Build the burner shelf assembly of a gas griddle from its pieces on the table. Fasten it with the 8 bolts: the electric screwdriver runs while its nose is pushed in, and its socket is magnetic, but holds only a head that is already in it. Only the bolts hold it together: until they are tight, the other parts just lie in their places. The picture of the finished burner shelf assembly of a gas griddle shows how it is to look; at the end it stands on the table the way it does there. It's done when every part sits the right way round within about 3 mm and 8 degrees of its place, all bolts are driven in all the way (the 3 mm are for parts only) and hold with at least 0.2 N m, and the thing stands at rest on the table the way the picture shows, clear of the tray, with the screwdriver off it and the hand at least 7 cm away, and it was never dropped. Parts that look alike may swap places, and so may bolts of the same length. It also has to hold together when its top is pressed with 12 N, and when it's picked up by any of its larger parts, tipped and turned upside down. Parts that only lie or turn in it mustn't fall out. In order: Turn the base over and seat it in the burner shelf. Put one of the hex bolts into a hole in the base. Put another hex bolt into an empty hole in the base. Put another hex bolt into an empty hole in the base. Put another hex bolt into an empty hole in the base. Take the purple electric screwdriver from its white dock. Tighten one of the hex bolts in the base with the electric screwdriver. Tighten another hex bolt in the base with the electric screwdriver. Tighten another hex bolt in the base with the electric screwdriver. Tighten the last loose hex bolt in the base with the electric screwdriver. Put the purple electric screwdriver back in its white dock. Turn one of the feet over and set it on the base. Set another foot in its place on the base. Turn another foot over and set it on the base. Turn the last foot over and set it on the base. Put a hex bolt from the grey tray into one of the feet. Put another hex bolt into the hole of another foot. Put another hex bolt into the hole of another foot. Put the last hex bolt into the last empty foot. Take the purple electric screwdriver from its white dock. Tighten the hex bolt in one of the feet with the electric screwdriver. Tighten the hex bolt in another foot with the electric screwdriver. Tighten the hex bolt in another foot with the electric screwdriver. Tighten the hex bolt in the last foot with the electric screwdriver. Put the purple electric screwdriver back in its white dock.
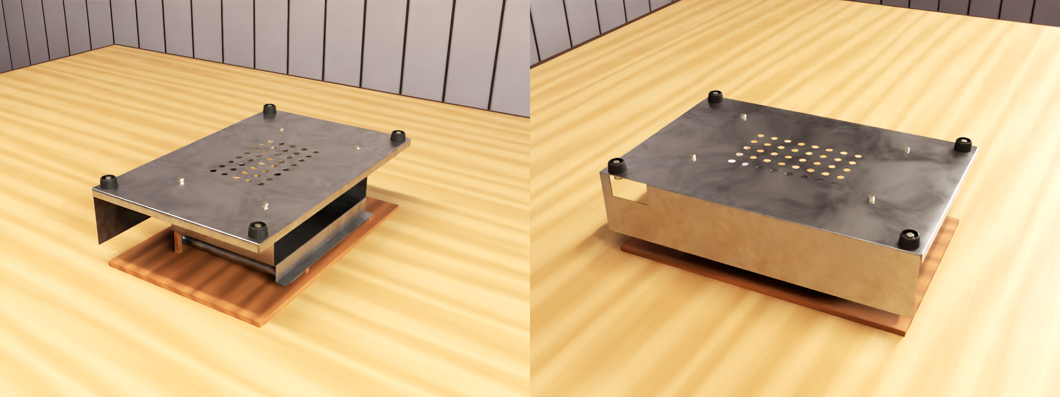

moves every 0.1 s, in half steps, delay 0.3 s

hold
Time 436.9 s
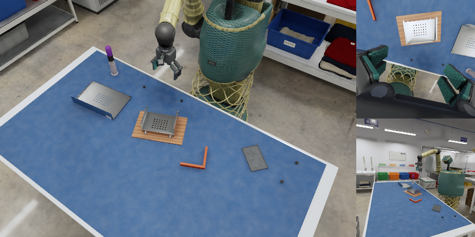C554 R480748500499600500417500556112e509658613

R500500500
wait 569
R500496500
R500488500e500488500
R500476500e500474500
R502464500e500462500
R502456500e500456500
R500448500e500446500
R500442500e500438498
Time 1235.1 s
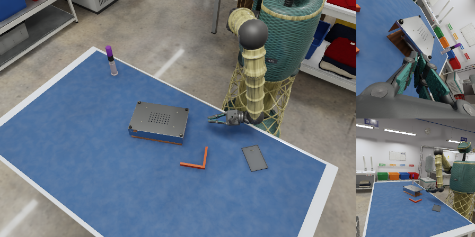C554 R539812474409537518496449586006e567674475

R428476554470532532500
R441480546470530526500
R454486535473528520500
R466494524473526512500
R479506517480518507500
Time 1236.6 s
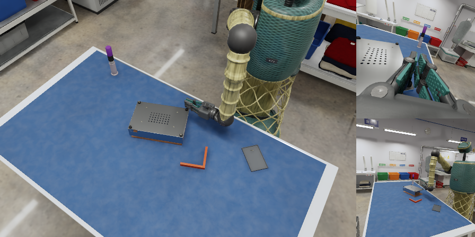C554 R508805497417512554555501584006e556678474

hold
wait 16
R500502500
R500510500
R502518500
R502520500
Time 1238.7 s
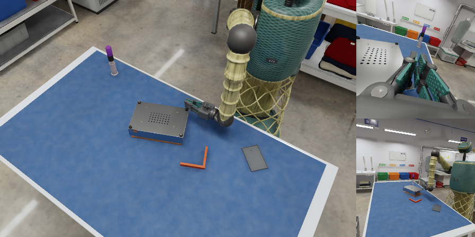C554 R508805497417512555556501583006e556679474

R502516498
R502508500
hold
R500500500
hold
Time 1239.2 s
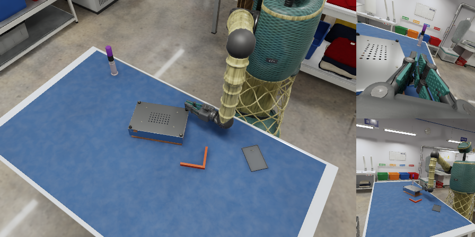C554 R508810497417512555556501583006e556683472

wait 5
R502502500
R502506500
R500508500
R500510500
hold
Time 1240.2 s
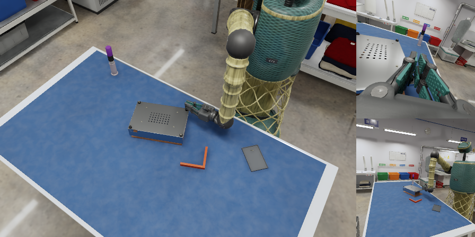C554 R508810497417512555556501583006e556683472

R502504500
hold
hold
hold
hold
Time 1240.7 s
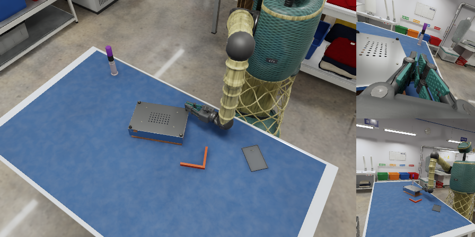C554 R508812497417512555556501583006e556685471

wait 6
R502502500
R502504500
hold
R500500500500500500515
R500500500500500500509
hold
hold
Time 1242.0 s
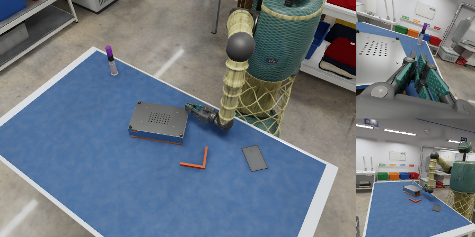C554 R508813497417512555556501583006e556686471

hold
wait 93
R500490502
R500478500
R500466498500498498500
R500460494500496496500
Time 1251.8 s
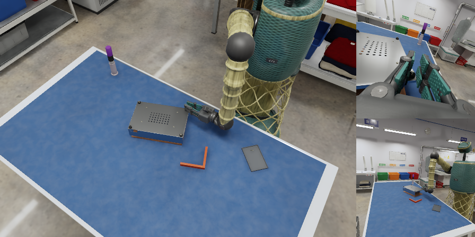C554 R508813497417512555556501583015e556686471

R497468478505488490500
R492482461509478485500
R489492445512468477500
R492498435514462473500
R499500426514456469500
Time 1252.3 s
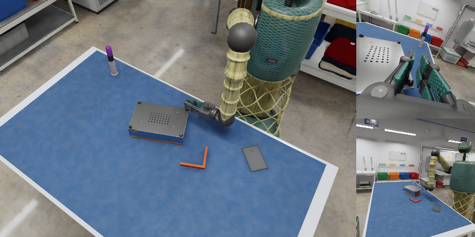C554 R508805495415515551552497586015e556677475

R507504416516450467500
R516504409518446469500
R524506403518444473500
R534504402516442477500
R540502404515440479503
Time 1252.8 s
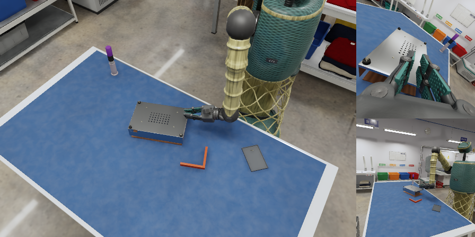C554 R507804476408533521514476596015e554667482

R546498407515440483500
R552498411513440487500
R560496414513440491496
R563494418514440495500
R571490424514438499500
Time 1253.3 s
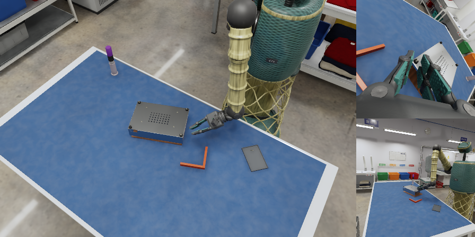C554 R517805450416551481458463583018e555659487

R577488429514438501500
R580490435514436503500
R584490441514436507500
R585490451513436509500
R589492458515436511500e505488510
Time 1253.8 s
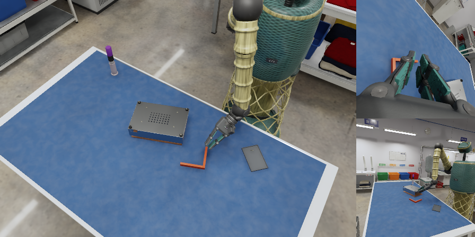C554 R535803429439559447421455542014e560654490

R590494466515436513500
R592496472515436513503
R594498478517438513503
R595502486519438515496
R600508500521438513500e510492507
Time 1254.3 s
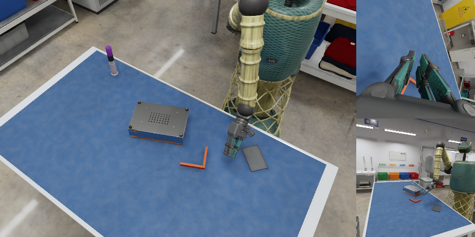C554 R559801416470564429418445485014e565650493

R601514513525442510500
R597520522530448506500
R592528532534456504500
R581540545538466500500
R571550557542472497500
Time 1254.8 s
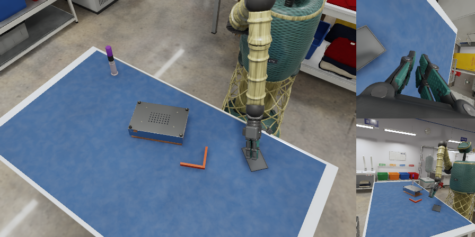C554 R585802414501575434449444435012e571647495

R554558564544480499500
R540564567544484501500
R528564566540486503500
R514558559536488504500
R501554546526490506500
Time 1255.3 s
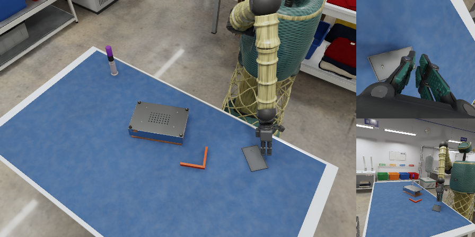C554 R605814427516593467475472407012e577650491

R494552532518494503500e518538473
R493544520
R492532505504498500500
R492518501
hold
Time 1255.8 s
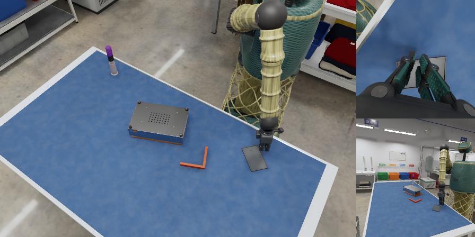C554 R608830441514599496485498401012e582661483

hold
hold
hold
hold
hold
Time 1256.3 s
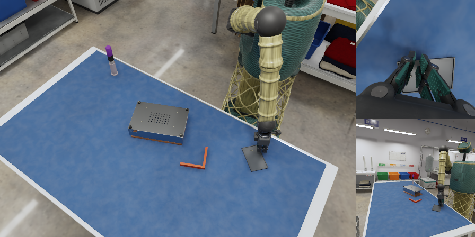C554 R607834442514599498486500401012e581664481

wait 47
R496502502500502500500
R492504501
R490506501500502500500
R490506501
R490504501500502502500
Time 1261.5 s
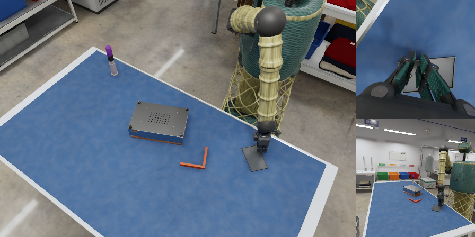C554 R606835442514599498485500401012e581664481

R490504501
R492504501500502500500
R490504501
R490504501500502500500
R494504502
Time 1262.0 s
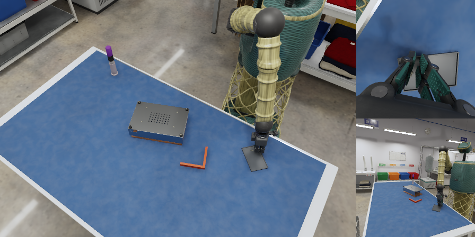C554 R603836442513599498484500401012e580665480

R496506500500502500500
R498508500
R500508500
R500506500
R500506500
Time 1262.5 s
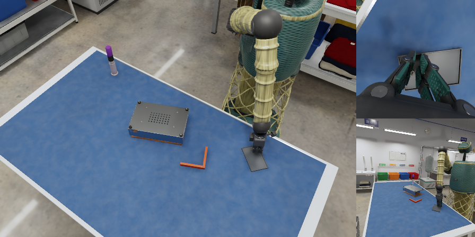C554 R601838442513599497482500402012e578666479

R500506500
R500500500
hold
hold
hold
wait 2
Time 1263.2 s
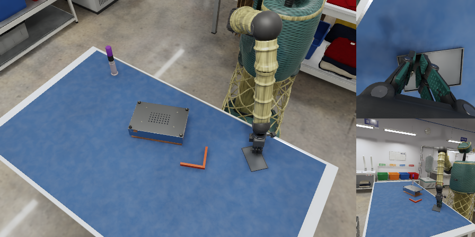C554 R601839442513599497482500402012e578668479

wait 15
R502500500500500500497
R502502500
hold
hold
R500502500498500500495
hold
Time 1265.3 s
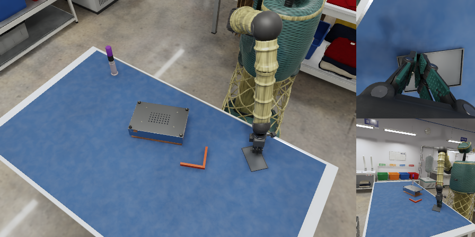C554 R602839442513599497482500402009e578668479

R500502500500500500500
hold
hold
hold
hold
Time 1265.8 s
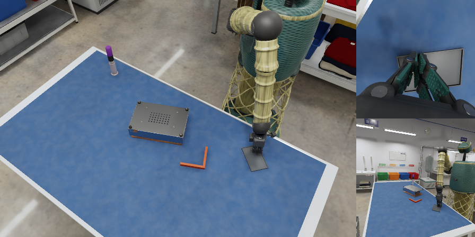C554 R602839442513599497482499402006e578668479

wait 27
R500492502
R500476502
R500458500
R500442500
R500430500
R500420500
R500416500
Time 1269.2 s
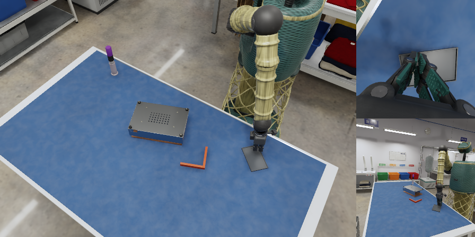C554 R602832443513599497482499402006e578663481

R500418500
R500428500
R500440498e505460540
R502454498
R502466500
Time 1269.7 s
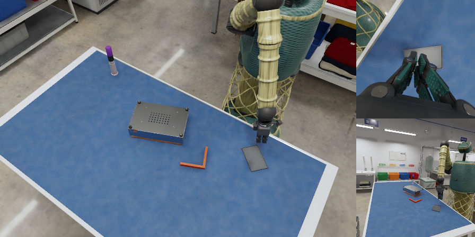C554 R601811443513599496482499402006e578647495

R500482500
R498494500
hold
hold
hold
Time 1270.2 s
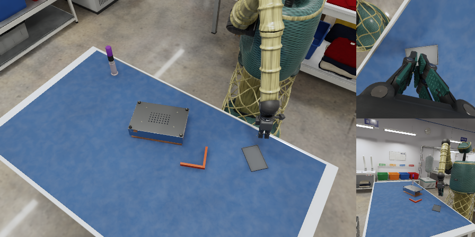C554 R601801443513599497482499402006e579640503

B500500498
R494500502500502500500 B500500492
R482500505500504500500 B500500481
R465498510500506500500 B500500469
R455498515500508500500 B500500459
R455500519500510500500 B500500450
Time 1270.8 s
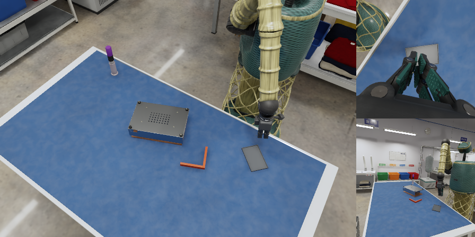C554 R601801443513599497481499402006e577640503

R459500519500510500500 B500500442
R465498518500508500500 B500500434
R467500520500506500500 B500500428
R475500520500506500500 B500500425
R483500515 B500500423
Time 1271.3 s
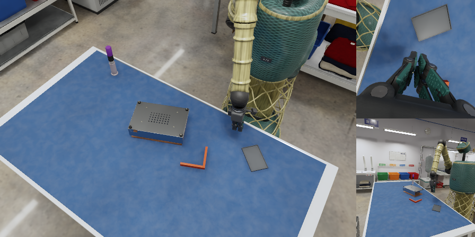C554 R566801456512599494457499410006e558638518

R489498509500504502500 B500500422
R496498506 B500500423
R500500500500500500500 B500500426
R505500492500498500500 B500500431
R511500487500496500500 B500500438
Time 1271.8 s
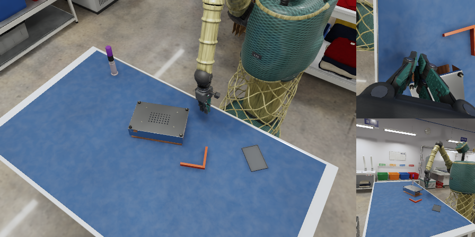C554 R530801484510599491432500426006e538637547

R515498479500496500500 B500500445
R516500473500494500500e517502477 B500500454
R518500467500492500500 B500500464
R523500461502492500500 B500500474
R523500457502492500500 B500500486
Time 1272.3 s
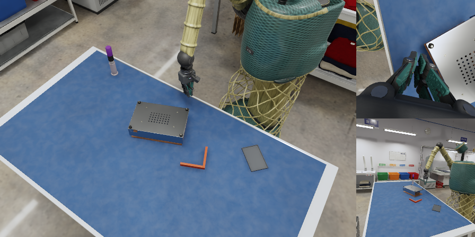C554 R507801514507599488416500446006e531638572

R523500453500490502500
R521500457500490500500
R516500471500494500500
R509500485
R504500494498498500500
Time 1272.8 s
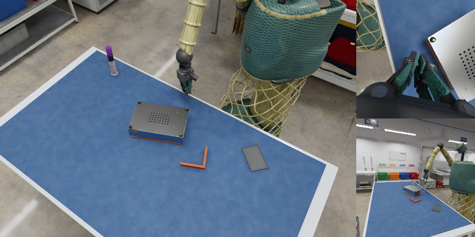C554 R506801516506599489415499447006e535639572

hold
hold
hold
hold
hold
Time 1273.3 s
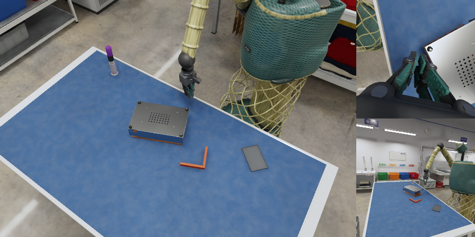C554 R509801512507599489417499444006e536640570

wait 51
R492490495500502498500
R481478491500504494500
R465470484497506490500
R453468477493508484500
R442468470487512477500
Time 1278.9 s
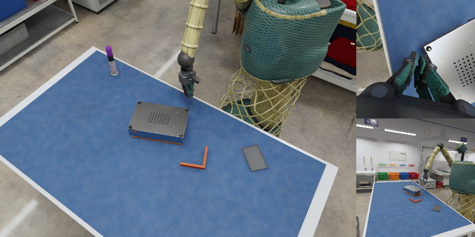C554 R507800511508599488416500445006e536640571

R432472466480516471500
R426480463470518462500e382564587
R420486463463518458500e382580587
R422488461457518457500e382596591
R426492463451520457500e381616601
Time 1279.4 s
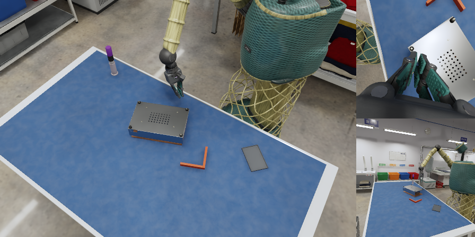C554 R493791503526593475412513454006e518645585

R428496465446518460500
R428498467446518464500
R424498467444520466500e419652579
R418500463442520470500e441638538
R415502456443520478500e453636515
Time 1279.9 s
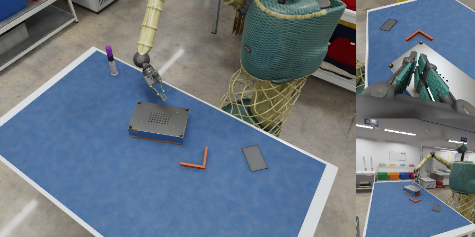C554 R472789493550559436414529459006e486673609

R409506456449520487500
R408516460456518497500e472630496
R408522460466518506500
R419530457475516514500
R426538459484512523500
